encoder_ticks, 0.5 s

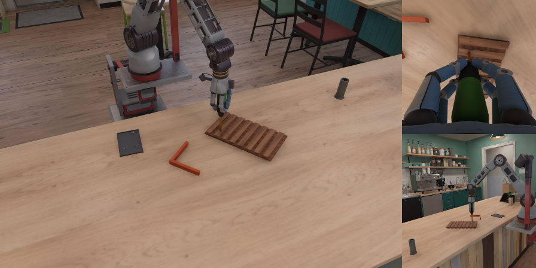R joints -20 28 106 3 44 -116, 805 190 147, 2 5 -100, -68 73 2, 7, tips 20 -10 145, 18 13 146, -18 13 145, -18 -12 145. Torso joints 355. Base. Camera 1757 -284 928, -70 28 -66, 38 93 0
1826,2366,3256,2085,2551,728,7,20,-10,145,18,13,146,-18,13,145,-18,-12,145,355,0,0,2048

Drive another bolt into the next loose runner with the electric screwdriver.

1788,2379,3226,2010,2595,817,0,18,1,140,19,-9,135,-17,-7,135,-17,10,134,355,0,0,2048
